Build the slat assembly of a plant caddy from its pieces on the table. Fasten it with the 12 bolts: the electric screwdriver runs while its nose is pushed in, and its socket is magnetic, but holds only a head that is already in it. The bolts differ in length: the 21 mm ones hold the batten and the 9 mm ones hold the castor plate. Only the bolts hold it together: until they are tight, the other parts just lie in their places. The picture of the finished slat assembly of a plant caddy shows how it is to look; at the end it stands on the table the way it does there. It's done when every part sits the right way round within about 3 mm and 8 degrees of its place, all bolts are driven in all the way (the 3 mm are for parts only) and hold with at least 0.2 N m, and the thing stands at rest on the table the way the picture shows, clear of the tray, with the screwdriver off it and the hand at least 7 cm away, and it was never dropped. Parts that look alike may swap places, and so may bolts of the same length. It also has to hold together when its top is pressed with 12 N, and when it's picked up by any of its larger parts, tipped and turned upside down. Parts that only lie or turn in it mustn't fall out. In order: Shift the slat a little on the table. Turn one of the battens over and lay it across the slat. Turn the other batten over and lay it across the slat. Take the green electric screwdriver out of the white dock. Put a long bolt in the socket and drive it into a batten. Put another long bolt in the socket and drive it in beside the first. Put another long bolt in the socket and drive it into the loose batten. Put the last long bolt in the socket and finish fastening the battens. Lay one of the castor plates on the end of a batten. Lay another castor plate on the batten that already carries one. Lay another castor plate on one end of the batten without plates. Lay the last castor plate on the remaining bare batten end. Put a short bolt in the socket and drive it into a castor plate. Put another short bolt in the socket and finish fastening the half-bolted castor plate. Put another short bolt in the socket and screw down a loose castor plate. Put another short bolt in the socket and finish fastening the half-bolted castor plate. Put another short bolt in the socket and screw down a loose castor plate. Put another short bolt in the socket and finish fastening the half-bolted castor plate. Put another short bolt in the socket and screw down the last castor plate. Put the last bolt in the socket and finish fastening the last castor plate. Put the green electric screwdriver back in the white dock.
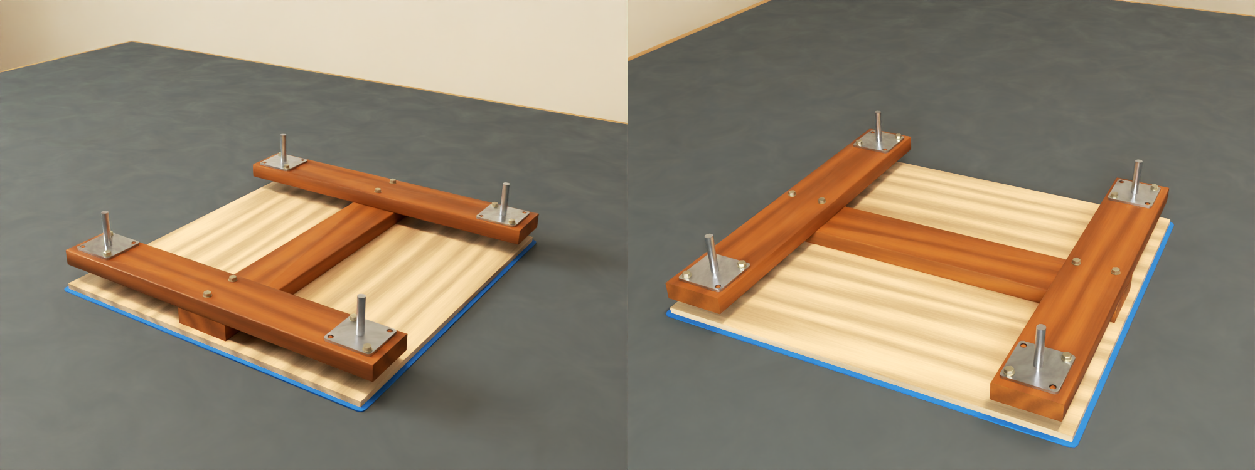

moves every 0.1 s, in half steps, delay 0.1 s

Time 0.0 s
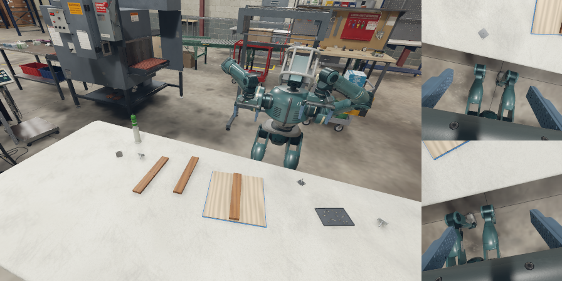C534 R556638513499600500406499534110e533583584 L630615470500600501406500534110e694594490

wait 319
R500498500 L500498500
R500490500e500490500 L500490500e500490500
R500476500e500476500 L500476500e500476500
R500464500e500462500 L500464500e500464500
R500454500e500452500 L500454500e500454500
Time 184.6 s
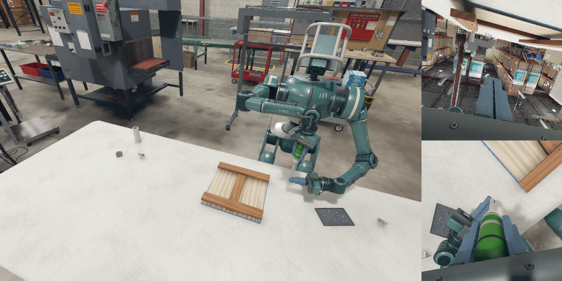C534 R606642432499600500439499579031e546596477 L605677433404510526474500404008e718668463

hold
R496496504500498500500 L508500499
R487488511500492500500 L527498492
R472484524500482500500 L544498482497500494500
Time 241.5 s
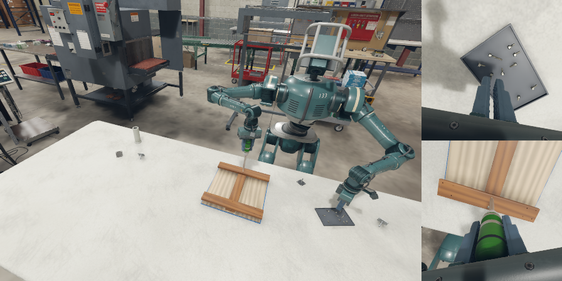C534 R555659466499600498401499483031e511609527 L662697407500600500430500428007e729638441

L500508500500496500503
L500520498500486500500
L502528498500480500500
L502526498500480500500e498506500
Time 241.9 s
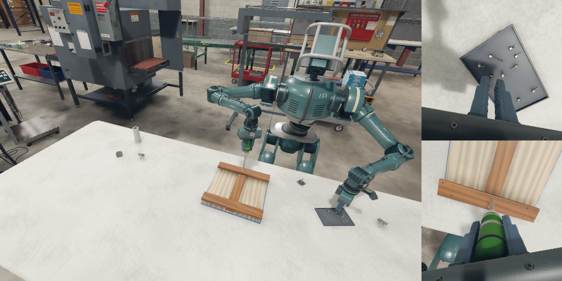C534 R555659466499600498401499483031e511609527 L662700407500600500435500424010e729640441

L502522500500484500500
L502516500
L500514500
L500512500
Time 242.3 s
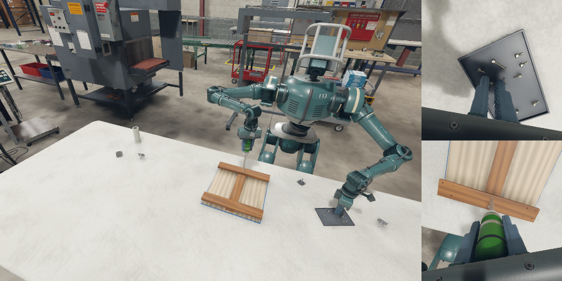C534 R555659466499600498401499483031e511609527 L663705406500600500443500418010e728641441

L500508500
hold
hold
L500500500500500500490
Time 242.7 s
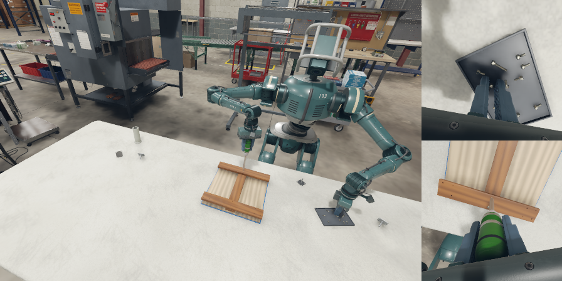C534 R555659466499600498401499483031e511609527 L663706406500600500442500418010e728641441

hold
hold
hold
hold
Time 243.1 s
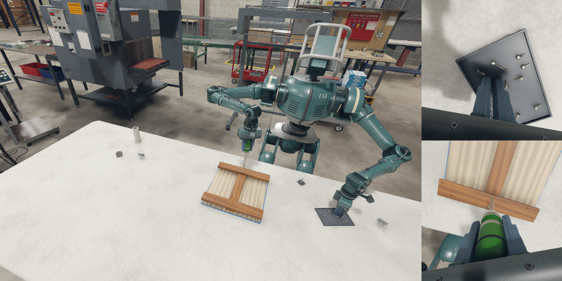C534 R555659466499600498401499483031e511609527 L663706406500600500442500418006e728641441

hold
hold
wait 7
L500496500
L498488500
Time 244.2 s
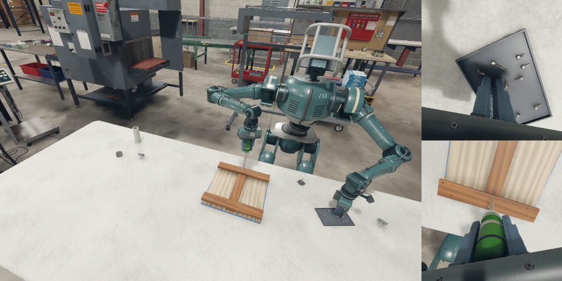C534 R555659466499600498401499483031e511609527 L663706406500600500442500418006e728641441

L496484498500492500500
L493488493500474500500
L487496491500458500500
L483500490500446500500
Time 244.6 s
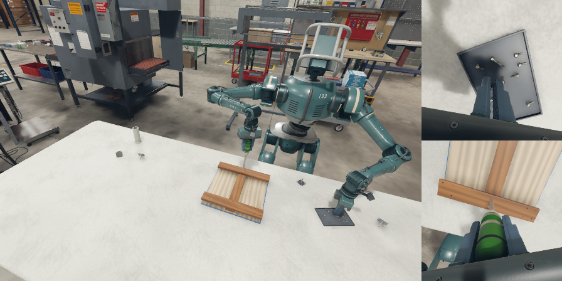C534 R555659466499600498401499483031e511609527 L661704405500600500458500409006e726641441

L479500490500440500500
L481500488500440500500
L485502491500450500500
L489506493498468500500e486502497
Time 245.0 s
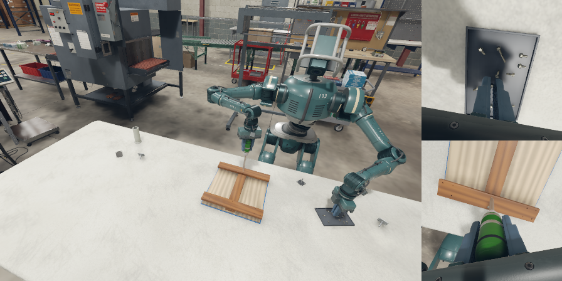C534 R555659466499600498401499483031e511609527 L656704403500600500503500400006e721644440

L494510497498484500500
L498512500500494500500
L500512500
L500506500
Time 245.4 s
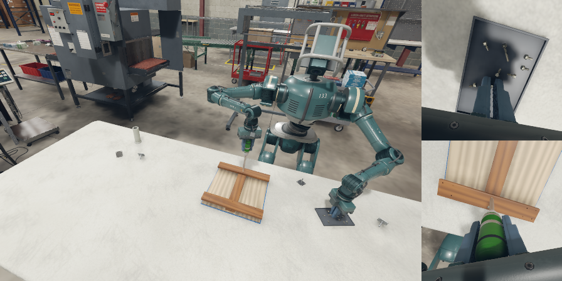C534 R555659466499600498401499483031e511609527 L656706402500600500508500400006e720645440

L500502500500500500514
L500502500500500500505
hold
hold
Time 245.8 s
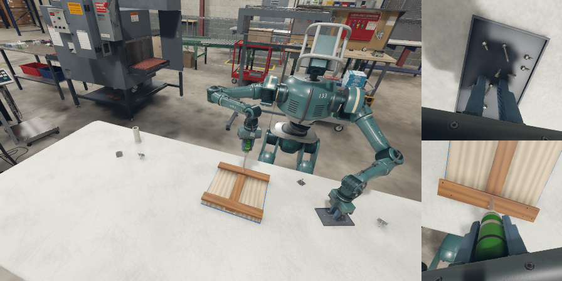C534 R555659466499600498401499483031e511609527 L656706402500600500508500400011e720645440

hold
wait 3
L502494500
L500482500
L498478500500510500503
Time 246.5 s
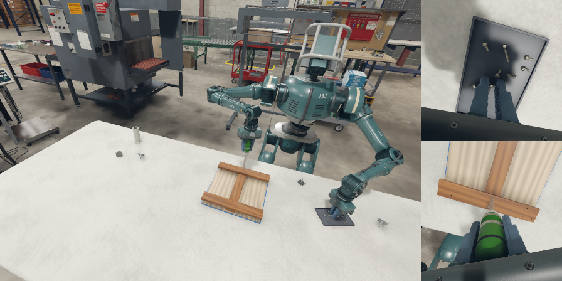C534 R555659466499600498401499483031e511609527 L656705402500600500508500400011e720644440

L496486500500530500503
L498492500500548500495
L498496500500558500500
L498496500500562500500
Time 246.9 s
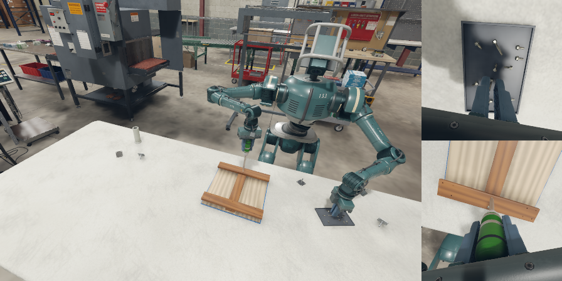C534 R555659466499600498401499483031e511609527 L655702402500600500475500403008e720643439

L498496500500562500500
L496496502500562500500
L496496500500562500500e501484492
L498496500500562500500
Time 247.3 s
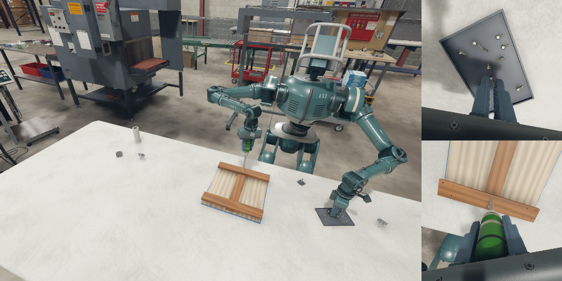C534 R555659466499600498401499483031e511609527 L655702403500600500433500426008e720640438

L498494500500562500500
L496496502502564500500
L496496500500564500500
L496496500500562500500
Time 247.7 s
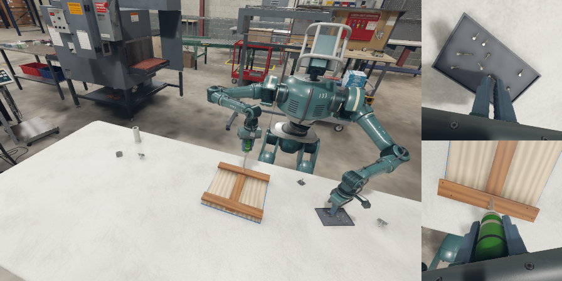C534 R555659466499600498401499483031e511609527 L654701402500600500406500466008e720638437

L496496500500562500500
L496498500500562500500
L498498502500564500500e501486492
L498496502500564500500
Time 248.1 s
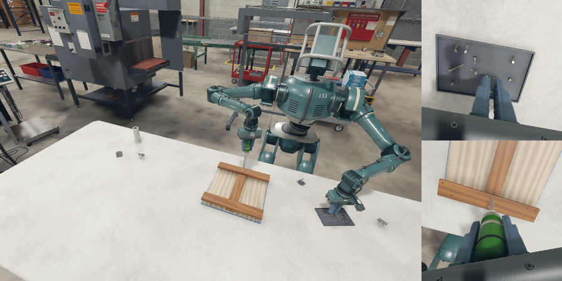C534 R555659466499600498401499483031e511609527 L654700402500600500401500514008e720636435

L498494500500562500500
L498496500500562500500
L496496500500562500500
L496496500500562500500
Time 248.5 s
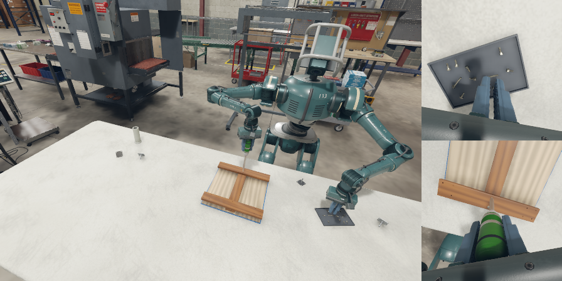C534 R555659466499600498401499483031e511609527 L653699402500600500419500558008e720634434

L496496502500562500500
L496496502500564500500
L496496500500564500500
L498496500500562500500e497486494
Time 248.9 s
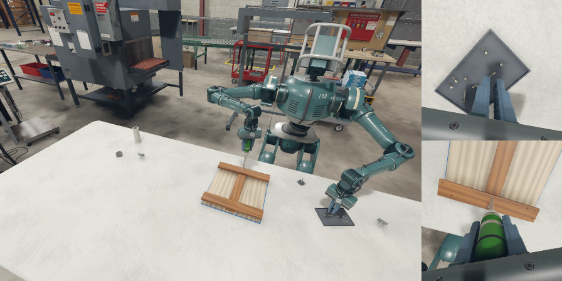C534 R555659466499600498401499483031e511609527 L652698402500600500455500590008e720633434

L498496500500562500500
L498496500500560500500
L496498500500554500500
L498498502500538500500
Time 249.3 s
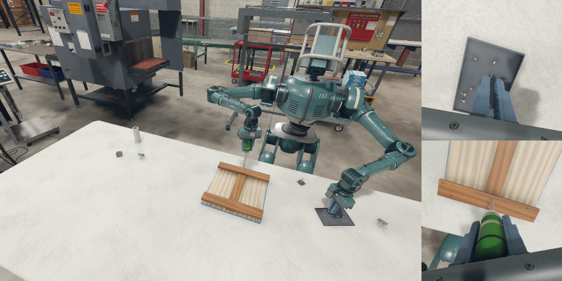C534 R555659466499600498401499483031e511609527 L651697402500600500499500600008e719630433

L500498502500518500500
hold
hold
hold
hold
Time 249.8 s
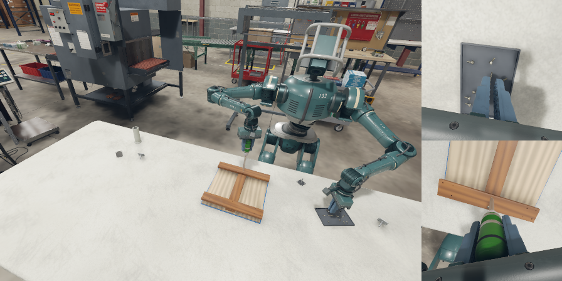C534 R555659466499600498401499483031e511609527 L651697402500600500507500600008e719630433

hold
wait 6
L500502500
R502502502 L502512498
R502508502 L502526498500502500500
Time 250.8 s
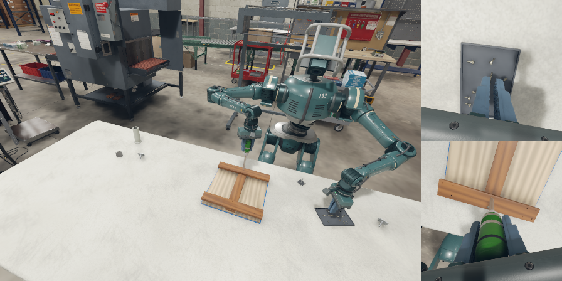C534 R555659466499600498401499483031e511609528 L651698402500600500507500600008e719631433

R502510502 L504530500500504500500
R500508502 L504526500
R500504500 L502520500
L500516500
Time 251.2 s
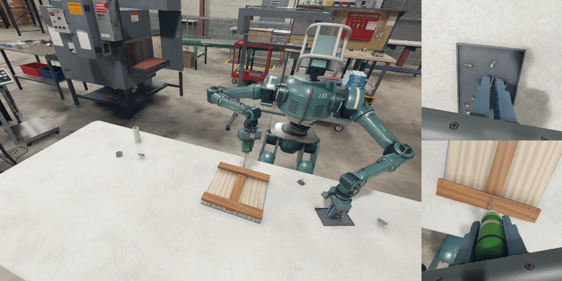C534 R555661466499600498401499483031e511610528 L652704402500600500509500600008e719633433

L500512500
L500512500
hold
L500502500
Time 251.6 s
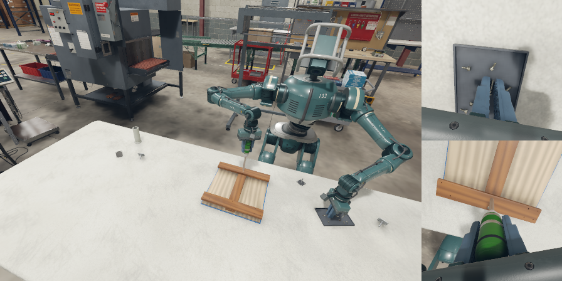C534 R555661466499600498401499483031e511610528 L652706402500600500509500600008e718634434

hold
hold
hold
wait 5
R500500500 L500502500500500500492
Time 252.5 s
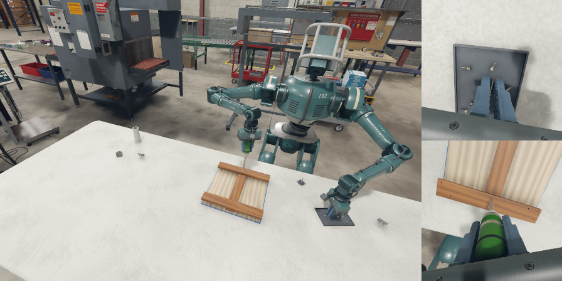C534 R555661466499600498401499483031e511610528 L652706402500600500509500600007e718634434

R500506500
R500514500
R500516500
R500512500
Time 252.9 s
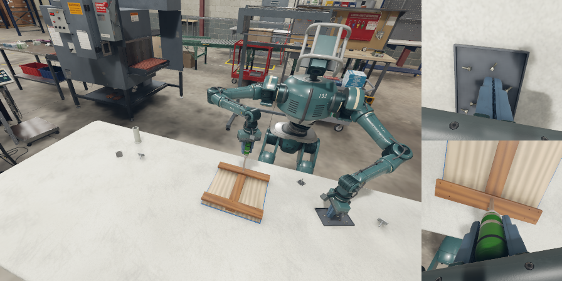C534 R555664466499600498401499483031e511611528 L652706402500600500509500600002e718634434

hold
R500504500
hold
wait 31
R500506500 L500488502
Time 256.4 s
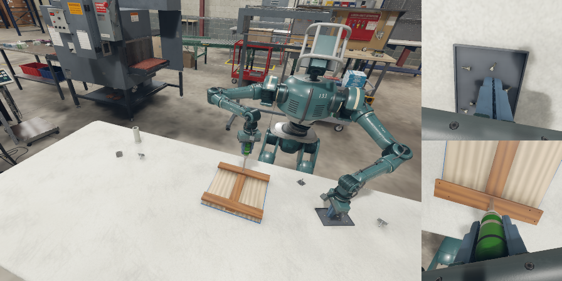C534 R555664466499600498401499483031e511611528 L652706402500600500509500600002e718634434

R500508500 L498466504
R500510500 L492456505504486504500
R500510500 L485464511511466513500
R500510500 L479474514516452519500e520496506
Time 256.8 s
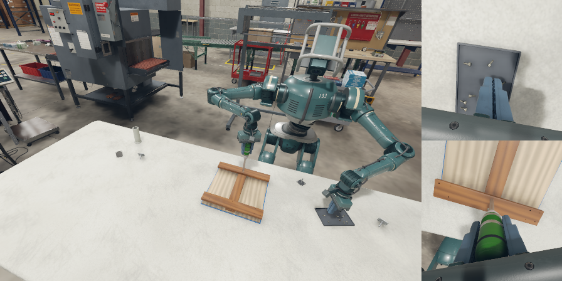C534 R555665466499600498401499483031e511611528 L650699404495600504496496600002e720632434

Re500496500 L475478516518446524500
L472476518516444523500
L474478518516446523500
L472480518520446524500
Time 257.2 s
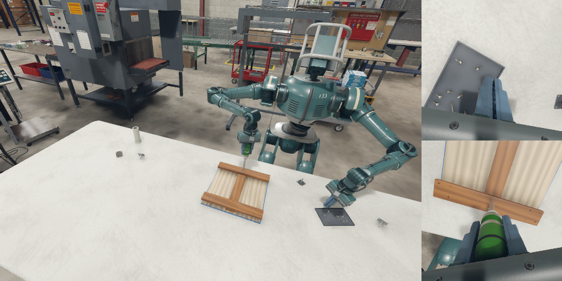C534 R555665466499600498401499483031e511610528 L645693408475596510458480589002e725633436

R500508500 L472482518524448522500
L474482518529450518500
L474482518533450517500
R500508500 L474482518535452517500
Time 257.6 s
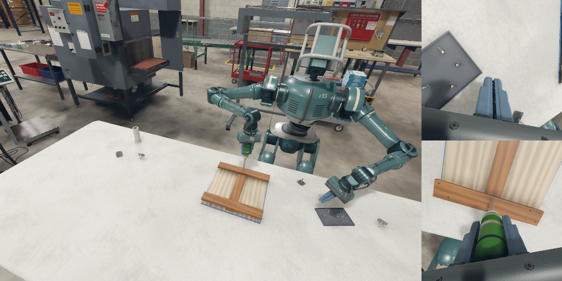C534 R555665466499600498401499483031e511610528 L639689412456588516433456559002e729635439

L474484518537452519500
R500508502 L474484518537452519500
L474484518537454517500e519508516
L474484518539458515500
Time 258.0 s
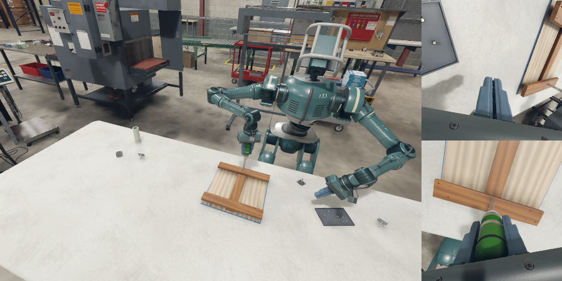C534 R555665466499600498401499483031e511610528 L633685416438576519426435517002e732638443

R500508500 L474486518545462514500
L476486518549464514500
R500508500 L476488518551466514500
L476488518551466514500
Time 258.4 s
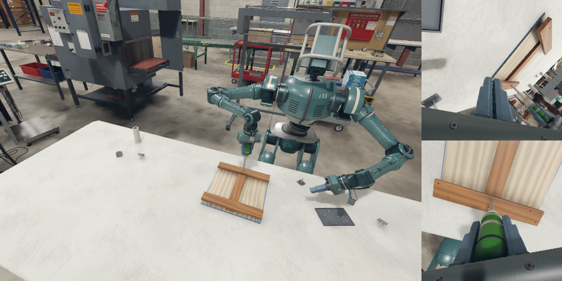C534 R555666466499600498401499483031e511610528 L627682421422558525437431465002e733642445

L474490518549466514500
R500508502 L475490516551470514500
L477490516555476513500
L476490518557480511500e493520509
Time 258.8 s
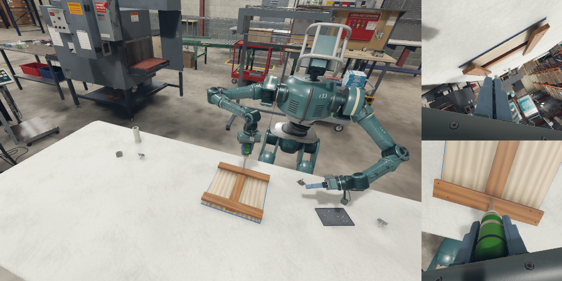C534 R555666466499600498401499483031e511611528 L622680424413541527453445431002e733647449

R500508500 L476492518557482511500
L478494518557484511500
R500508500 L478494518557484511500
L481494514553484511500
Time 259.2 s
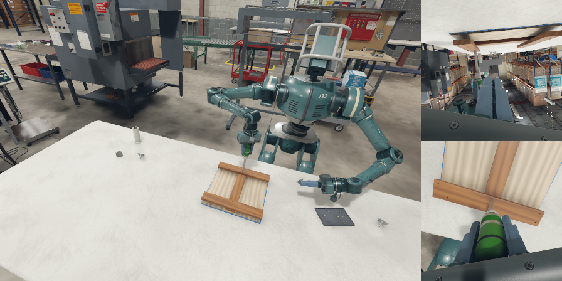C534 R555666466499600498401499483031e511611528 L617678429407521529467479408002e731652452

L483494513547488510500
R500508502 L489496507532492507500
hold
R500508500 L498500500
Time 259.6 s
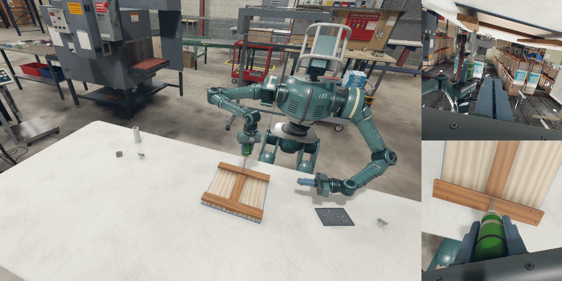C534 R555666466499600498401499483031e511611528 L615677430404510526474500404002e730656455

R500508500 L498502500500500500500
L500502500
hold
R500508502 L500500500
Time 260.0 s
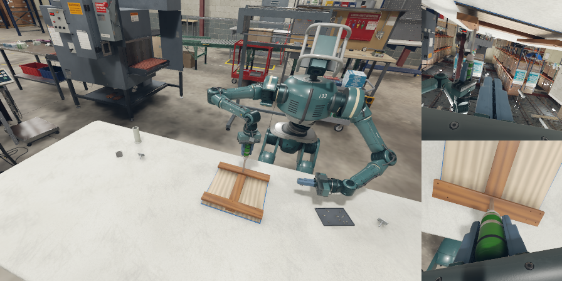C534 R555666466499600498401499483031e511611528 L615677430404510526474500404002e730656455

hold
R500508500
R500508500
hold
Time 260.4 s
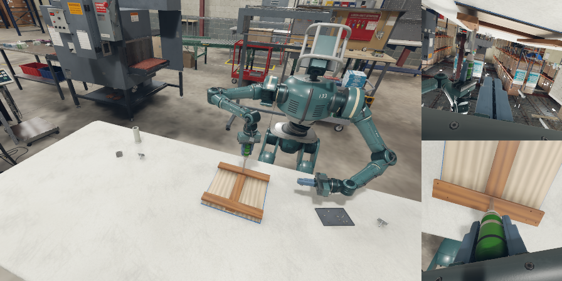C534 R555666466499600498401499483031e511611528 L615677430404510526474500404002e730656455

hold
hold
hold
hold
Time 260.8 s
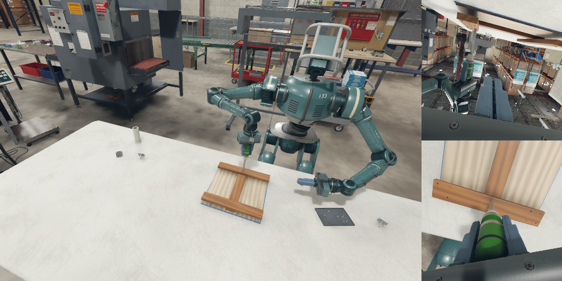C534 R555667466499600498401499483031e511611528 L615677430404510526474500404002e730656455

R500508502
hold
hold
hold
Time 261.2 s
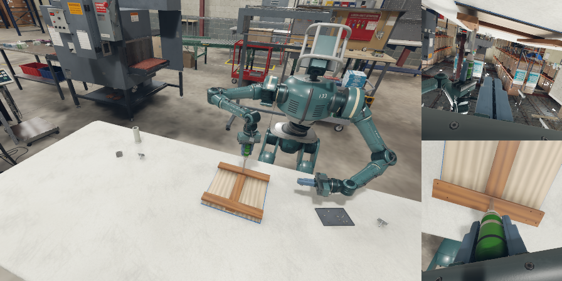C534 R555667466499600498401499483031e511611528 L615677430404510526474500404002e730656455

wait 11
R500502500
R500496502
R500496502
hold
R500502500
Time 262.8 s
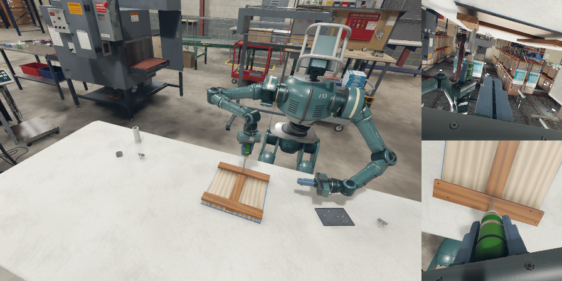C534 R555666466499600498401499483031e511611528 L615677430404510526474500404002e730656455

R500504500
R500508502
R500512502
hold
hold
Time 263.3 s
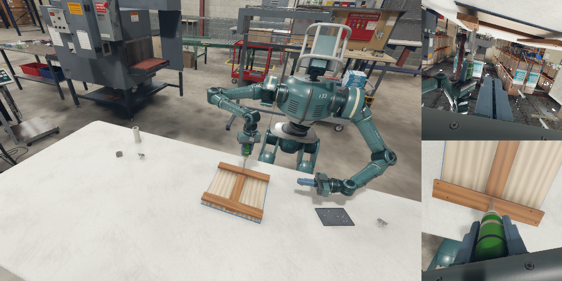C534 R555667466499600498402499483031e511611528 L615677430404510526474500404002e730656455

hold
hold
hold
hold
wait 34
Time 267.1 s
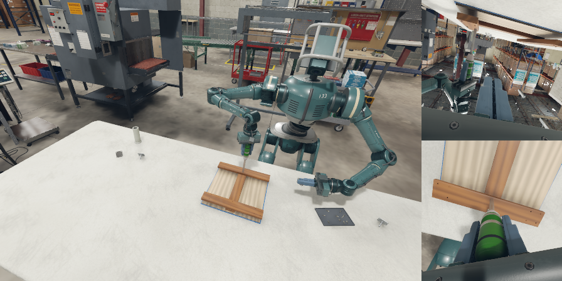C534 R555667466499600498401499483031e511611528 L615677430404510526474500404002e730656455

hold
R500504500 L498500500
R500486502 L488502503
R502464500 L475502506
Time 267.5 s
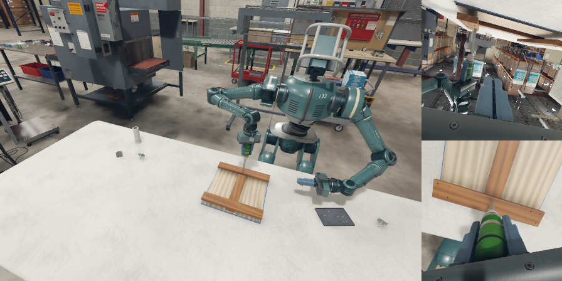C534 R555664467499600498401499483031e511611528 L613677431404510526473500404002e729657455

R513438491 L471502508
R530422480 L473502508
R549432466 L479502506
R564448453e527474416 L484502505
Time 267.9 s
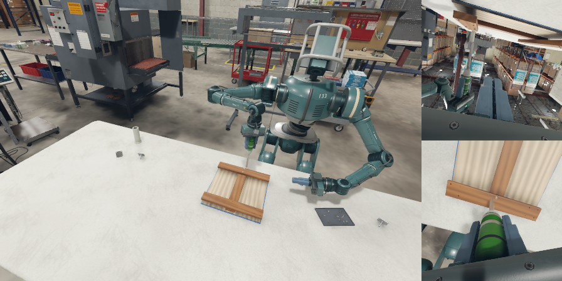C534 R562651462499600498401499483031e513606519 L608677432404510526474500404002e725658454

R573454450 L486502503e491498493
R577454450e542474413 L488504505
R575456448 L492502503
R577458446
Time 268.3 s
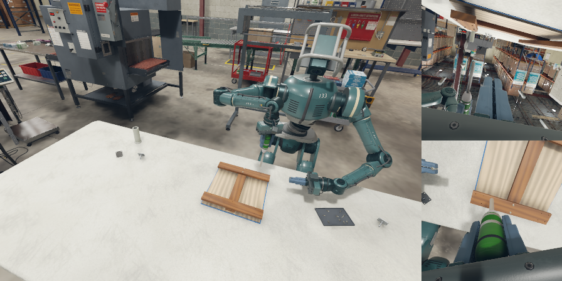C534 R578641451499600499401499483031e522601500 L605678433404510526474500404002e723658453

R579468447
R579478445
R581486445e570482436
R577494448
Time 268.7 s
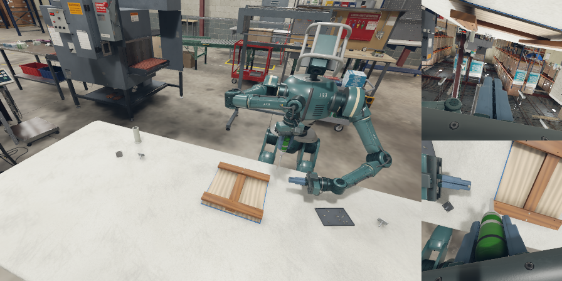C534 R598636437499600499401499483031e537596483 L605678433404510526474500404002e723658453

R562500459
R545506470
R523512484
R508516495
